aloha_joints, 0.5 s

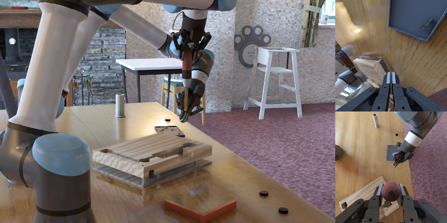R joints 30 19 75 111 67 -53, 546 119 347, 3 47 -88, 100 -7 0, 33. L joints -8 31 90 83 65 83, 590 255 96, -49 -49 -72, 82 0 -57, 1. Camera -56 -1439 525, 32 92 -22, 95 -32 2
[-0.137, 0.538, 1.566, 1.456, 1.142, 1.448, 0.02, 0.518, 0.340, 1.315, 1.936, 1.171, -0.920, 0.38]

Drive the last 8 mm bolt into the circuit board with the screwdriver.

[-0.123, 0.627, 1.454, 1.246, 1.045, 1.062, 0.00, 0.518, 0.339, 1.314, 1.934, 1.171, -0.920, 0.27]
